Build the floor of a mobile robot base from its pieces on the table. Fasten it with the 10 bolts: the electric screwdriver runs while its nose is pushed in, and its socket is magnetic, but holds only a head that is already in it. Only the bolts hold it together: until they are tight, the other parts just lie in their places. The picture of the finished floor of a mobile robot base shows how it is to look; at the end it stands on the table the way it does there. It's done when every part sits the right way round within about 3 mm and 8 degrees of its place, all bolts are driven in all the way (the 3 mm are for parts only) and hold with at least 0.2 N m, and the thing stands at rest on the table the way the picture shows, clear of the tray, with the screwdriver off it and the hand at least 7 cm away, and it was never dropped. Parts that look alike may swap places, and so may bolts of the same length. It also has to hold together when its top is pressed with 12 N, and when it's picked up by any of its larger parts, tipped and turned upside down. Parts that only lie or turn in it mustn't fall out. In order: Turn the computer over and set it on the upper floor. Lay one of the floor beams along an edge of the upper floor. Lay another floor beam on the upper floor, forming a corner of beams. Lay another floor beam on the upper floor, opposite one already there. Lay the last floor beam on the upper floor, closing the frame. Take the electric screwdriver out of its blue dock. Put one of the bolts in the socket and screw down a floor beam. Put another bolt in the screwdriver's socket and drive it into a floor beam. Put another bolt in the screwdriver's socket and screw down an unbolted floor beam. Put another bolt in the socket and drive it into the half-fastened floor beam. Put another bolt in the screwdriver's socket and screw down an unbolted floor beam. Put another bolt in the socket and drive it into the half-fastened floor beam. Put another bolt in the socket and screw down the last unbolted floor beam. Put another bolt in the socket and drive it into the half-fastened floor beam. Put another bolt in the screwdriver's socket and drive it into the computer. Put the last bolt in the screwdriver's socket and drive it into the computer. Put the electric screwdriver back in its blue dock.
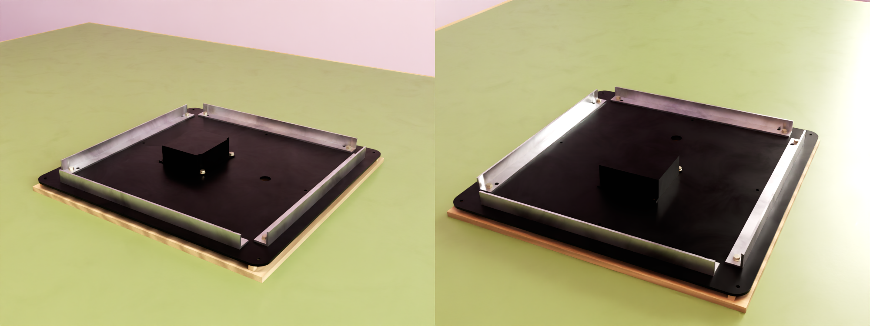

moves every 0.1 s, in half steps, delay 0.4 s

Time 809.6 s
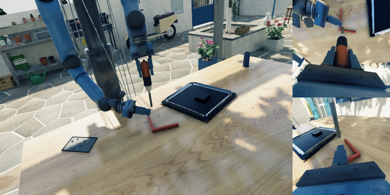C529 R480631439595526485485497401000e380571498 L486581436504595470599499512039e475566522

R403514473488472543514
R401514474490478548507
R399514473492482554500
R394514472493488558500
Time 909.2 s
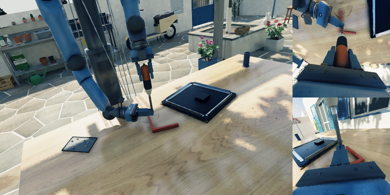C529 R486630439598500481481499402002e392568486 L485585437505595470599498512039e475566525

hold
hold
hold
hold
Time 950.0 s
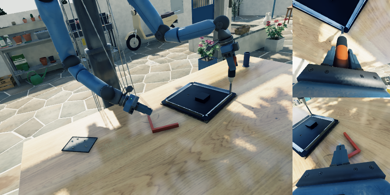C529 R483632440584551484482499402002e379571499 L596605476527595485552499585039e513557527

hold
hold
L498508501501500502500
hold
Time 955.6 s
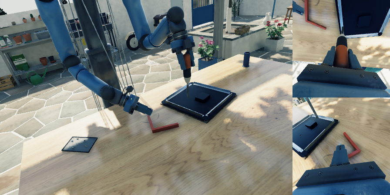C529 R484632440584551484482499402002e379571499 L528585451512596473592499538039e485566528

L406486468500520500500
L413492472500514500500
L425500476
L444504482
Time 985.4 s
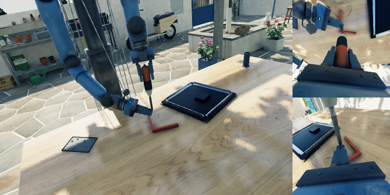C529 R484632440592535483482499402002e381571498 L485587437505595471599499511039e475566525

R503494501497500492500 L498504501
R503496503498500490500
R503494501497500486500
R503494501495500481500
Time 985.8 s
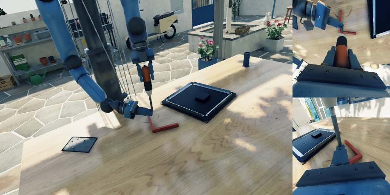C529 R485632439596521482482499402002e384570495 L486587437505595470599498511039e475567526

R502494499496500478500
R502494499496498482500
R502494499498498488500 L497504499
R501496502499500492500 L498504501
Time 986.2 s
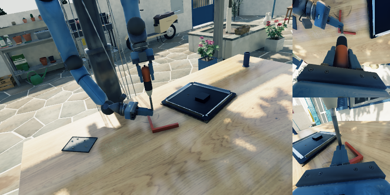C529 R485632440597514481481499402002e386570493 L486587437506595471599498512039e475567525

hold
R501494502497500499507 L499500503
R501494502499500498507 L498496501
R499496503499498498500 L498496501
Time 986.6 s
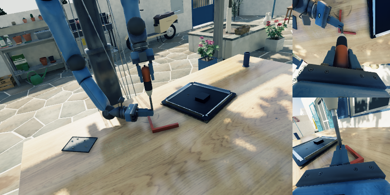C529 R486631439598501481481500402003e392568486 L486587436506595471599498512039e475567525

hold
R500498500
hold
R501498502500500500507
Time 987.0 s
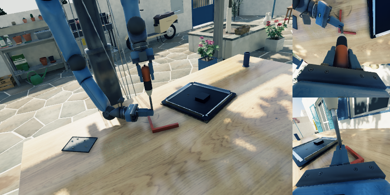C529 R486631440598500481481499402003e393568486 L485586437505595471599498512039e475566525

hold
hold
hold
hold
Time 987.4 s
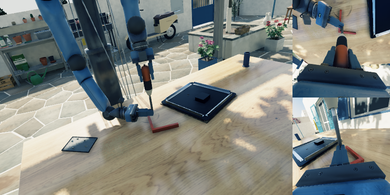C529 R486631439598500481481499402002e393568485 L485586437505595471599498511039e475566525

hold
hold
hold
hold
hold
R500496500
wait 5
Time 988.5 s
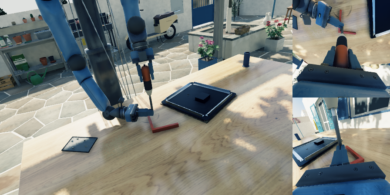C529 R486631439598501481481499402002e392568486 L485586437505595470599498511039e475566525

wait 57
R500498500499500498514
R500498500499500498507
hold
hold
hold
hold
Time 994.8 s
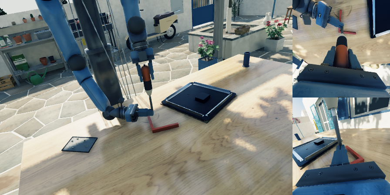C529 R486631439598500481481499402002e393568485 L485587437505595470599498511039e475566525

R498498501
R491498503 L501492502
R481498505498500501500 L505480502500498500500
R470494505482496502500 L532478506499492498500
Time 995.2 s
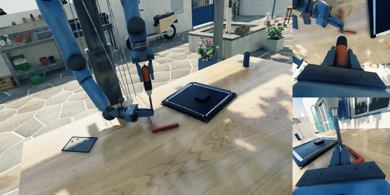C529 R486631439598500481481499402007e393568485 L485587437505595470599498511039e475567525

R467488501462492505500 L561486510500486500500
R477484500441488508500 L584498514500480500500
R488480496429484509500 L599504515500476500500
R491482493423482511500 L605506519500476500500
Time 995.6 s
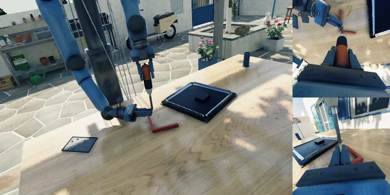C529 R482630440598500483483493402007e389569488 L488584437506595470599498514039e476566524

R488486491421482511500 L604504524499476498500
R484492491423480511500 L602504529499476498500
R479494489425480510500 L601504534500476500500
R474498486423478511500 L598504537500476500500
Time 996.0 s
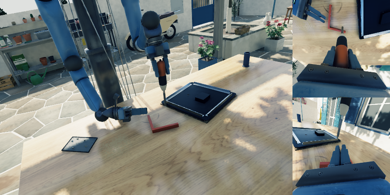C529 R478627439600501494495444417007e386570488 L509585441510595472595499530039e481566525

R470504487423478511500 L596504537501476497500
R466510487426476512500 L596504537501476497500
R460514485426476514500 L595506540500476500500
R455516480426474514500 L594506543500476500500
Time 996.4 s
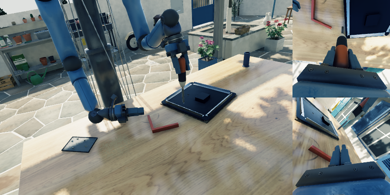C529 R473626436599509507511408463007e385569486 L532587448515595474588499547039e487565526

R448520480426470514500 L595504544499478498500
R442520476429468515500 L594504547499478498500
R437522472430466519500 L592502548500476500500
R427524469431464521500 L589500551500476500500
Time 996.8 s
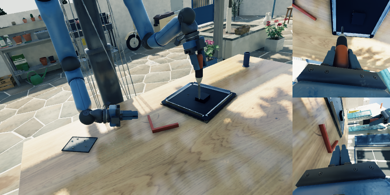C529 R464629432595526516522405523007e384569485 L554589457520595477578499563039e494564526

R416524469433460522497 L586500556500478500500
R407522468439458524500 L585502559502478499500
R403522467441458526500 L587500558501478497500
R400520470447456525500 L576506551499480498500
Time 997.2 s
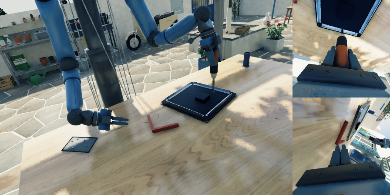C529 R450634426585548520519435574007e382569483 L575590468523595481566499576039e503561527

R396516472454456527500 L559516540500484500500
R403510473463460526500 L534522524500490500500
R415508477470466524500 L512522509
R437506485478476516500 L498514501
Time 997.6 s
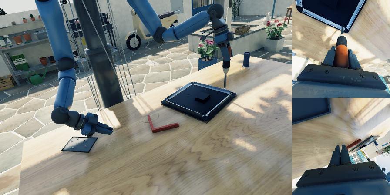C529 R428639419568571519498476597000e380569482 L593592480526595485552499585039e512558529

R459502492487484511500
R480500497494492506500 L498496501
hold
hold
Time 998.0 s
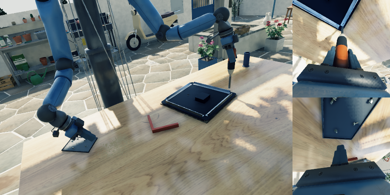C529 R410641414550585516475497597000e378569482 L598597483527595486548499587039e514557529

hold
R498500501
hold
hold
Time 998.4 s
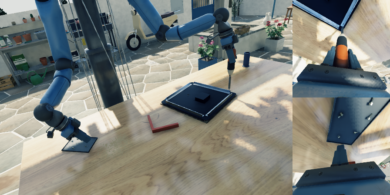C529 R407641414547587515471499596000e378569482 L598597483527595487549499587039e514557529

hold
hold
hold
hold
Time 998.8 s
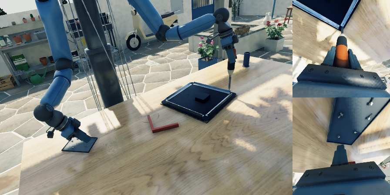C529 R407641414547587515471499596000e378569482 L598597483527595487549499587039e514557529

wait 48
R496504499 L494500500
R493510498498500501500 L489504498
R490512497 L489508498
R490514497 L493510498
R493514498 L496510499
R497512499 L498506501
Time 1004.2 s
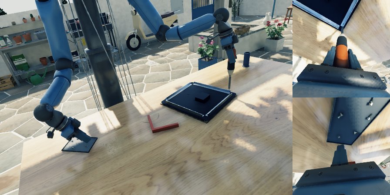C529 R407642414547587515471499596000e378569481 L597598483527595487549499587039e513558530

R496508499
R491502499
R486500497
R483498495 L498496501
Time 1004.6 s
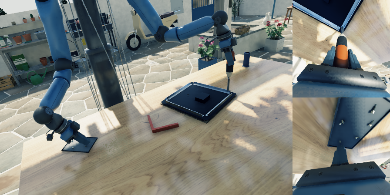C529 R405645413547587515471500596000e377568480 L596601483527595487549499587039e512558530

R483498495
R486498497
R494492500
R501482504498500501500
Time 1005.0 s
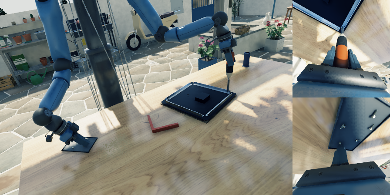C529 R404646412547587514471500596000e377568479 L596601483527595487549499587039e512558530

R504482505495500517500
R501490502490500538500
R500496500487500552500
R500496500484500557509
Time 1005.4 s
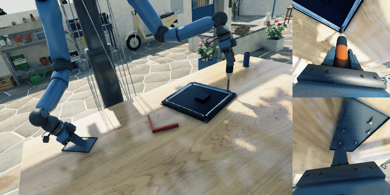C529 R401644412547587514471500596000e377568480 L596601483527595487549499587039e512558530

R499496498487500545500
R500498500491500529500
R498500501497500514500
R498500501
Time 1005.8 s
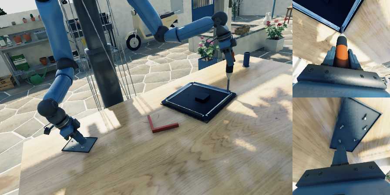C529 R401642412524597508472499596000e379569485 L596601483527595487549499587039e512558530

hold
hold
hold
hold
